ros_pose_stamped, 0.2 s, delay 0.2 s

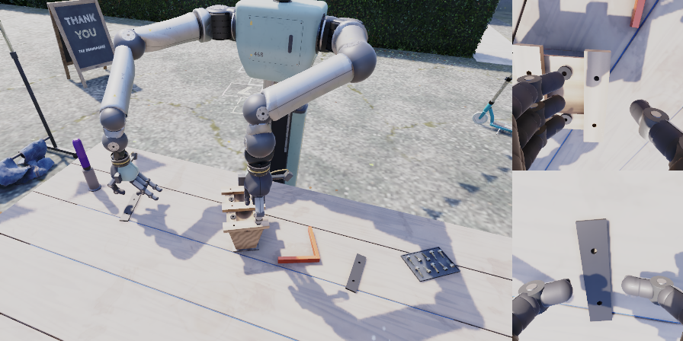R 586 -389 44, 0 0 -100, -28 96 0, 40, tips 0 -30 129, 23 100 131, 0 27 130, -23 100 131. L 629 110 180, 0 0 -100, 90 44 0, 59, tips 0 39 145, 23 -38 146, 0 -38 146, -23 -38 147. Base. Camera 1225 291 807, -75 -24 -61, -32 95 3
right_pose: {position: {x: 0.5858, y: -0.3890, z: 0.0444}, orientation: {x: -0.143, y: 0.990, z: 0.000, w: 0.001}}
right_gripper: {position: 0.0397}
right_thumb: {thumb_x: 0.0000, thumb_y: -0.0299, thumb_z: 0.1286}
right_index: {index_x: 0.0230, index_y: 0.1005, index_z: 0.1311}
right_middle: {middle_x: 0.0000, middle_y: 0.0274, middle_z: 0.1303}
right_ring: {ring_x: -0.0230, ring_y: 0.1001, ring_z: 0.1314}
left_pose: {position: {x: 0.6286, y: 0.1101, z: 0.1801}, orientation: {x: 0.530, y: 0.848, z: 0.000, w: 0.000}}
left_gripper: {position: 0.0594}
left_thumb: {thumb_x: 0.0000, thumb_y: 0.0394, thumb_z: 0.1449}
left_index: {index_x: 0.0230, index_y: -0.0379, index_z: 0.1462}
left_middle: {middle_x: 0.0000, middle_y: -0.0377, middle_z: 0.1465}
left_ring: {ring_x: -0.0230, ring_y: -0.0383, ring_z: 0.1466}
base: {forward: 0.0000, left: 0.0000, turn_left: 0.000}

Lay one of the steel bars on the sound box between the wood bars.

right_pose: {position: {x: 0.6078, y: -0.3835, z: 0.0109}, orientation: {x: -0.144, y: 0.990, z: -0.001, w: 0.003}}
right_gripper: {position: 0.0401}
right_thumb: {thumb_x: 0.0000, thumb_y: -0.0299, thumb_z: 0.1287}
right_index: {index_x: 0.0230, index_y: 0.1035, index_z: 0.1281}
right_middle: {middle_x: 0.0000, middle_y: 0.0277, middle_z: 0.1304}
right_ring: {ring_x: -0.0230, ring_y: 0.1035, ring_z: 0.1280}
left_gripper: {position: 0.0596}
left_thumb: {thumb_x: 0.0000, thumb_y: 0.0398, thumb_z: 0.1450}
left_index: {index_x: 0.0230, index_y: -0.0383, index_z: 0.1462}
left_middle: {middle_x: 0.0000, middle_y: -0.0381, middle_z: 0.1465}
left_ring: {ring_x: -0.0230, ring_y: -0.0385, ring_z: 0.1467}
base: {forward: -0.0001, left: -0.0001, turn_left: 0.000}
